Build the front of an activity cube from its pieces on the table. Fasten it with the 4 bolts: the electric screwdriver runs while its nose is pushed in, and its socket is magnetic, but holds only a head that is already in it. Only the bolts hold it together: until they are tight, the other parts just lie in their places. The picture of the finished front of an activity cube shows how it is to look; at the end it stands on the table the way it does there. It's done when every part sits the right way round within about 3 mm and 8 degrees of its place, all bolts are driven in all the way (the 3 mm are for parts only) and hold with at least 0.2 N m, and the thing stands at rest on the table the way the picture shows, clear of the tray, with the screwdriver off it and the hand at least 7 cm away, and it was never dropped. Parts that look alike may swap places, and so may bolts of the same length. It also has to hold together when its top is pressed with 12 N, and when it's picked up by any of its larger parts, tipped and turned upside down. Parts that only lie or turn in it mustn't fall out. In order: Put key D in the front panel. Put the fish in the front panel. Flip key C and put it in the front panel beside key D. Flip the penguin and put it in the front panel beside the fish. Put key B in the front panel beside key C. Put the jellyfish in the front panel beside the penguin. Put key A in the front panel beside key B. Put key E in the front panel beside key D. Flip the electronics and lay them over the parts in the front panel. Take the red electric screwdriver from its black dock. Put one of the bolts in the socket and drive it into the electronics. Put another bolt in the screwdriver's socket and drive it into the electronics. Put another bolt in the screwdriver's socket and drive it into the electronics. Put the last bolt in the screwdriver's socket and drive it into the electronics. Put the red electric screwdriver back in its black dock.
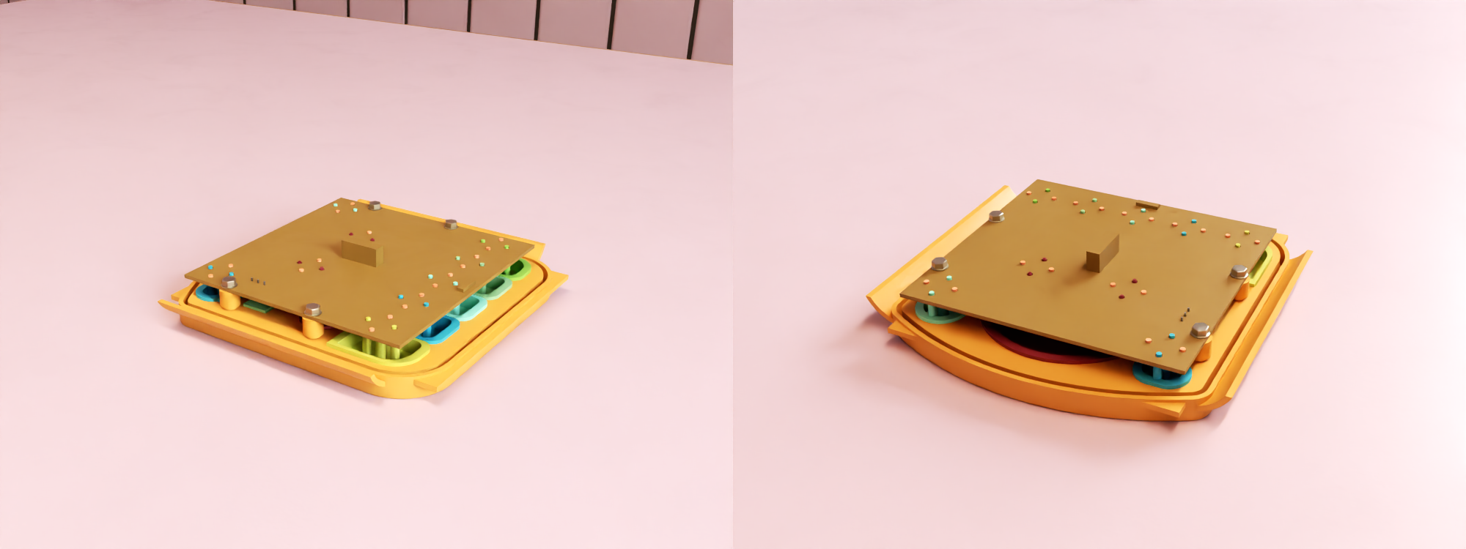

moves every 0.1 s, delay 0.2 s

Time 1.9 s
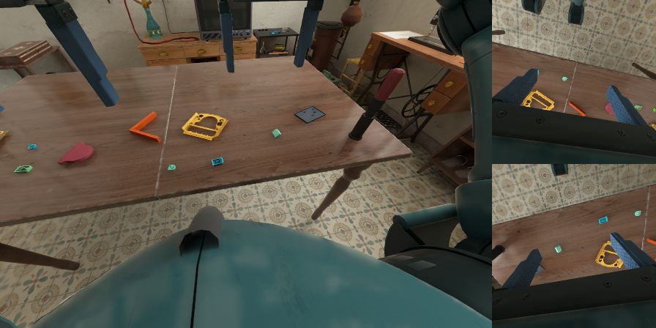C551 R508529328500600500402500480110e574507317 L445525292500600500402500480110e384506266

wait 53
R500501500 L500501500
Re502496501 Le497496500
hold
Re504493502 Le496493499
Le496492499
Re505491502 Le495490499
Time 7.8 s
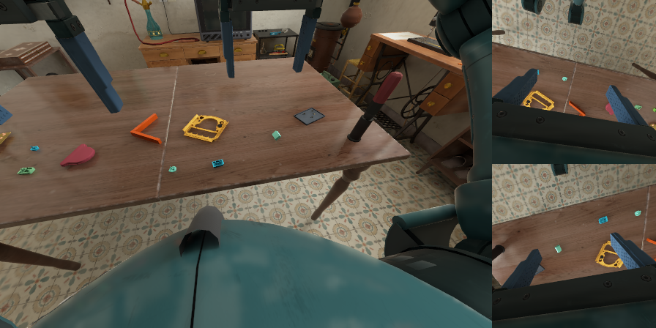C551 R508531328500600500402500480110e575508317 L445528292500600500402500480110e383507266

Re505492502 Le495491499
Re504490502 Le495490499
Re504490502 Le495490499
Re505490502 Le495489499
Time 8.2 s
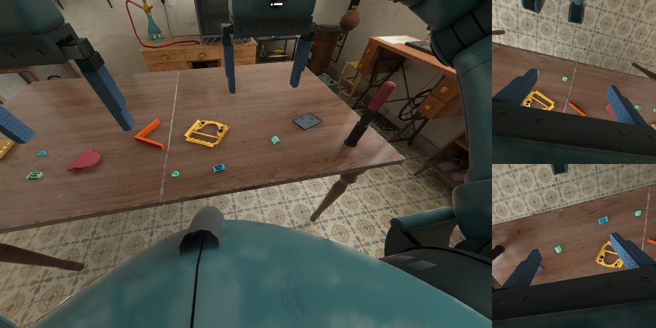C551 R508539328500600500402500480110e577512318 L445535292500600500402500480110e381510265

Re504490502 Le496489499
Re504489502 Le496488499
Re504489502 Le496488499
Re504489501 Le496488499
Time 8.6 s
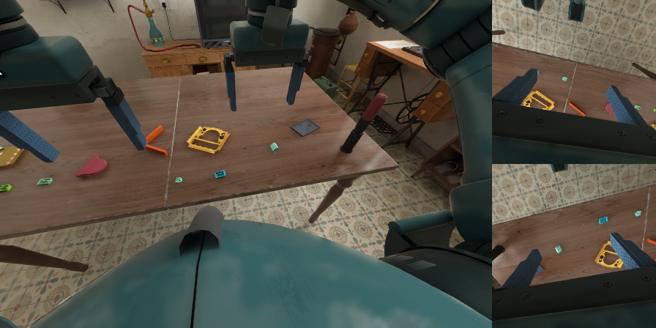C551 R508548328500600500402500480110e579517319 L445545292500600500402500480110e379514265

Re504489501 Le497489499
Re503490501 Le497490500
Re502491501 Le497490500
hold
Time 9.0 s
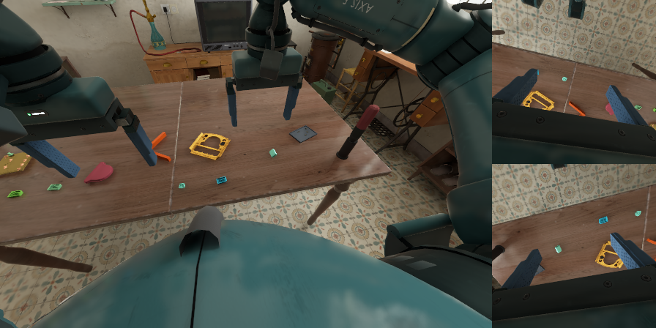C551 R508557328500600500402500480110e580521319 L445554292500600500402500480110e378519265

Re502492500 Le498492499
R500499500
R500498500e501493500 L500498500e499493500
hold
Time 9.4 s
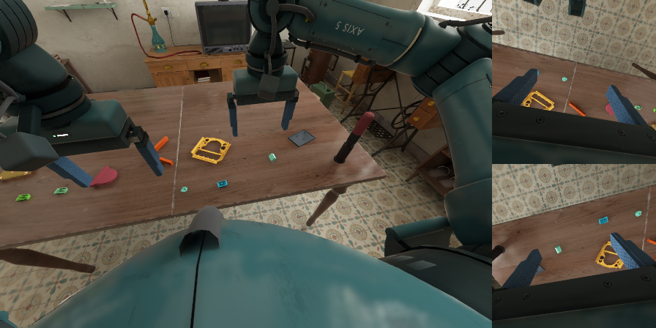C551 R508564328500600500402500480110e581525319 L445561292500600500402500480110e377522265

hold
hold
L500499500
hold
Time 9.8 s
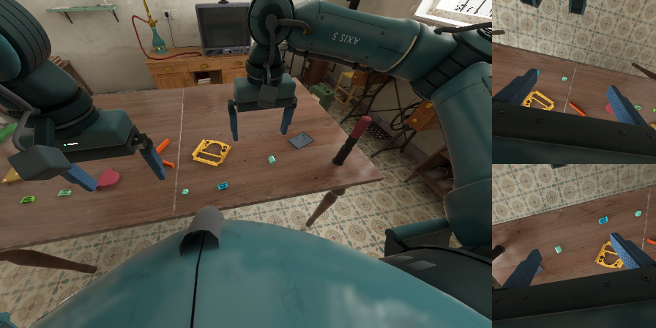C551 R508567328500600500402500480110e581526320 L445564292500600500402500480110e377523265

hold
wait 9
B506502500
B519504500
B533508500
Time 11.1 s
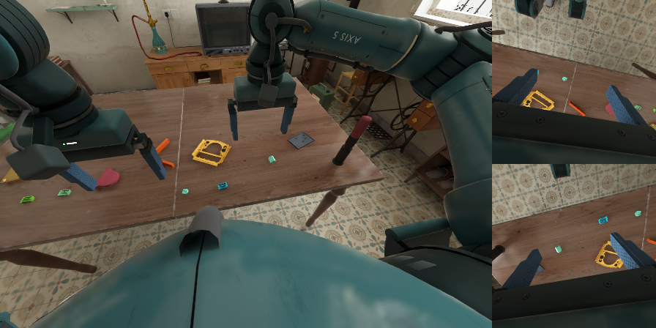C551 R508566328500600500402500480110e581526320 L445563292500600500402500480110e377523265

B545511500
B553513500
B557513500
B557513500
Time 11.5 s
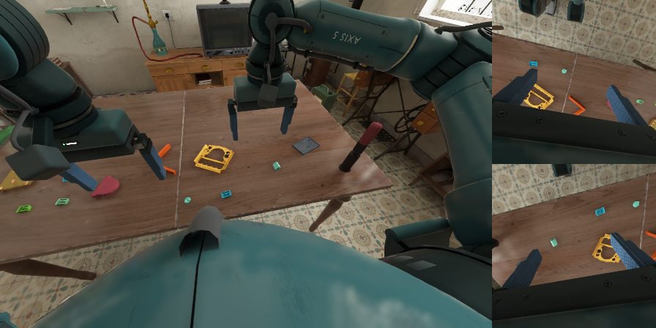C551 R508566328500600500402500480110e581526320 L445563292500600500402500480110e377523265

B554513500
B546511500
B536509500
B524506500
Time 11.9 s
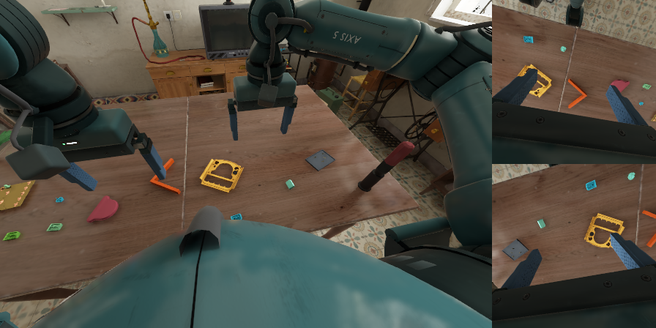C551 R508567328500600500402500480110e581526319 L445563292500600500402500480110e377523264

B510502500
hold
hold
hold
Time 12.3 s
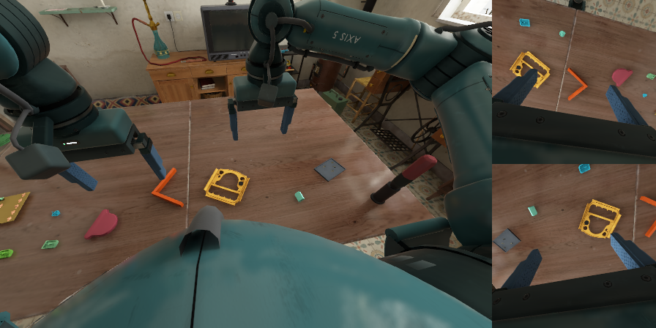C551 R508567328500600499402500480110e582526319 L446563292500600500402500480110e377523264

hold
hold
hold
hold
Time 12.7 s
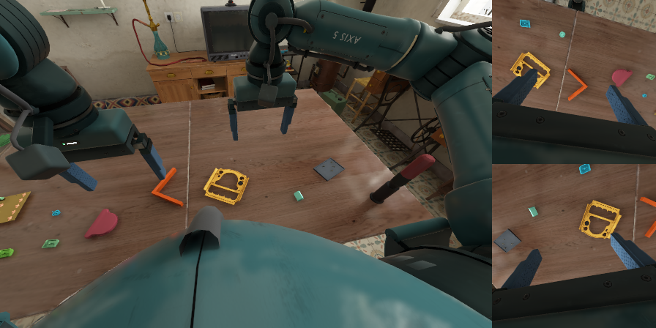C551 R508566328500600500402500480110e581526319 L445563292500600500402500480110e377523264

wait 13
R500500500500500500460
R499503498500502500460 L496501499
R499508494500506500460 L491502497
R497515488500512500460 L483504493
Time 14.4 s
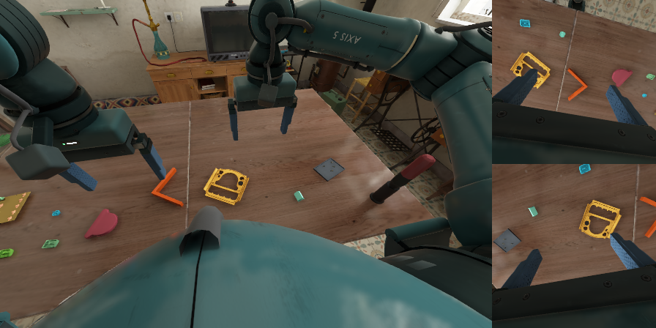C551 R508566328500600500402500480105e581526320 L445563292500600500402500480110e377523265

R496522484500518500460 L474506490
R494529479500523500460 L466508487
R493534475500527500460 L461508484
R493537473500529500460 L462508484
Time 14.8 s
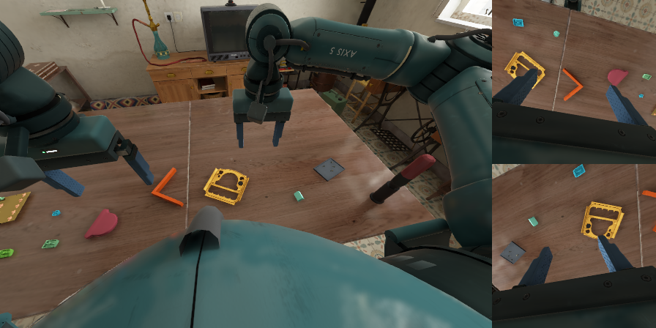C551 R507573323500600500400500498069e581528320 L438565289500600500402500480110e372526256

R492537474500529500463 L467507486
R492539474500530501500 L475506490
R493537474500530501500 L483504493
R494537473500530500500 L490502496
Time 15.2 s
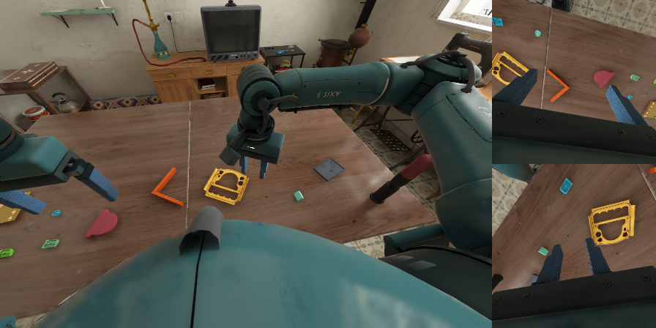C551 R504589312500600500408500539033e578535322 L422568283500600500402500480110e366531236

R493537472500530500500
R493536474500528500500e484523501
R494533476500526501500
R496529480500522501500
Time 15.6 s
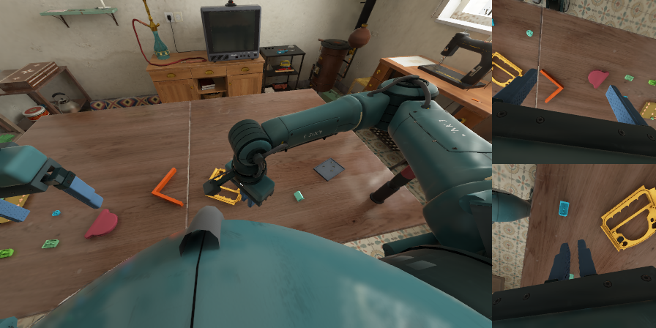C551 R501605300500600500435500576014e572545323 L417570281500600500402500480110e365533230

R497526484500517500500
R497520491500511500500
R499516496
R500510499
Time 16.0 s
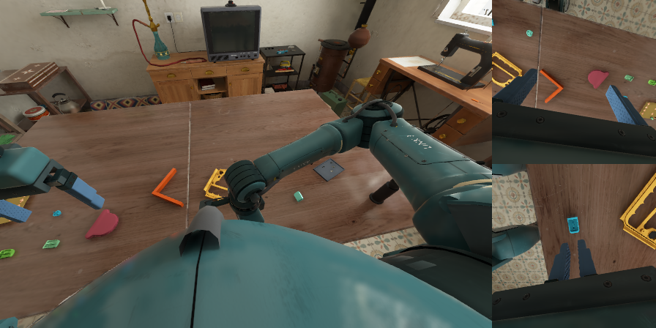C551 R499619291500600500463500593014e567556322 L417570281500600500402500480110e365533230

hold
hold
hold
hold
